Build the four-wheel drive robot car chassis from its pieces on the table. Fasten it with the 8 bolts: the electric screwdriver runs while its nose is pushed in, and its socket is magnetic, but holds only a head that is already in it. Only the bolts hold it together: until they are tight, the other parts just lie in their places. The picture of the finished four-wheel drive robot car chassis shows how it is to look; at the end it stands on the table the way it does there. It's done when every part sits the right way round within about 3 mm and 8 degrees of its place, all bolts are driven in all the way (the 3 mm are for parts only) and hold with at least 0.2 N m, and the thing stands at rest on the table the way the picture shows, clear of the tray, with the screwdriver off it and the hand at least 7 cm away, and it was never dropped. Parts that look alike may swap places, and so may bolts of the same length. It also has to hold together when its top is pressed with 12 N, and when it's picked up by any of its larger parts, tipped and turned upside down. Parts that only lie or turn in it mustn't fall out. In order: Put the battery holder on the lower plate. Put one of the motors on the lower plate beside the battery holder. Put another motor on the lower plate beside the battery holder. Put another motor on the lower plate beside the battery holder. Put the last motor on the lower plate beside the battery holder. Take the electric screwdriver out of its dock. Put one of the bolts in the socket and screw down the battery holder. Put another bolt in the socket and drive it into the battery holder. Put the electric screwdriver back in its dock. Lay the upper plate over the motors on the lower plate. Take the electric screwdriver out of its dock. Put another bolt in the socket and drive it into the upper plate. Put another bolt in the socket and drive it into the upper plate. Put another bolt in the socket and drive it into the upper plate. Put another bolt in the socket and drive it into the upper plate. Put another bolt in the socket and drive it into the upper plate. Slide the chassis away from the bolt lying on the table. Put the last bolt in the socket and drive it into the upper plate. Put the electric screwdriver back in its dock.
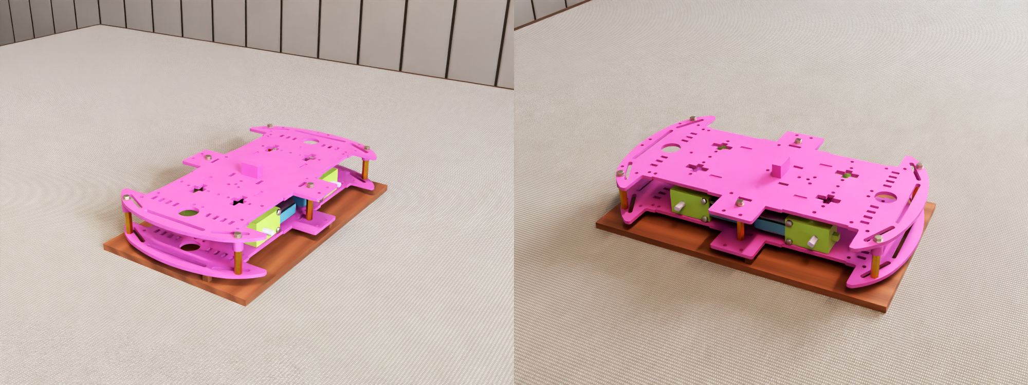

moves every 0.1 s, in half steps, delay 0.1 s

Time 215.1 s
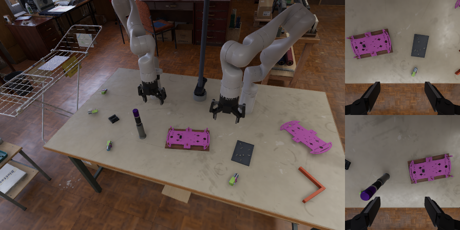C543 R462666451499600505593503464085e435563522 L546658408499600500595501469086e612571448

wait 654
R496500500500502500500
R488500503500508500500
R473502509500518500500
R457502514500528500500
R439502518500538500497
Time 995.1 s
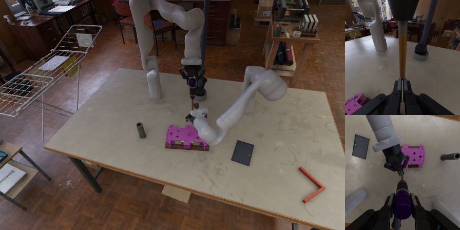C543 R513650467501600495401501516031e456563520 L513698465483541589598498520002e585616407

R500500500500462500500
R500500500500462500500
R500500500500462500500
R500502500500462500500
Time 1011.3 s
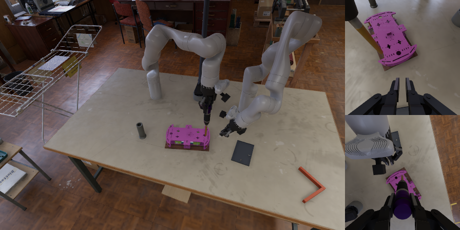C543 R529662424504600499434502425031e475592480 L551704426459588526551499586013e615573444

R501534494 L576512457487460469500
R498518498 L575518459489460467500
L573524463491462467500
L571528463493462468500
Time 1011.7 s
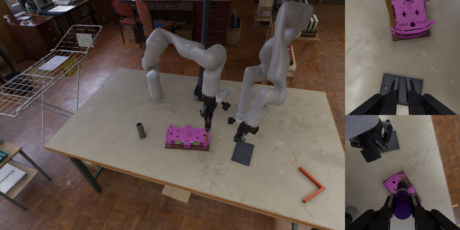C543 R530670422504600499434502425031e475594478 L567707416474596507524499597013e609568453

L573536465495462468500
R500500502 L566544472497468470500
L548552480498476478500e444524463
L529550489499486486500
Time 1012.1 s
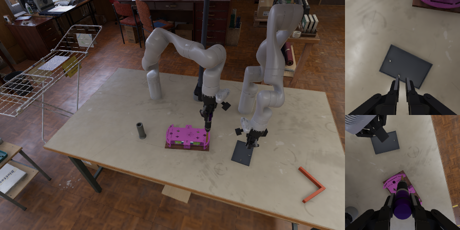C543 R530670422505600498434502425031e474593479 L582714408494600500497500600013e600569451

L514540497499494492500
L504526500
L500512500500500498500
hold
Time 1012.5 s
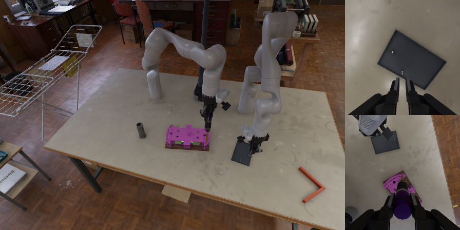C543 R530670422505600498434502425031e474593479 L586722407500600499490501600013e595573444

hold
hold
hold
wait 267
R500492500 L496500500500502500503
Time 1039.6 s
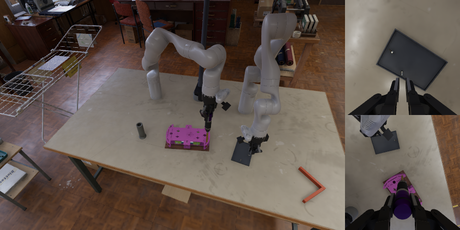C543 R530670422505600498434502425031e474593479 L586723407500600499490501600013e594574444

R500484500 L488496499500506500500
R500474500 L482498498500510500497
R500464500 L480508496500512500500
R500462500 L486520499500508500500
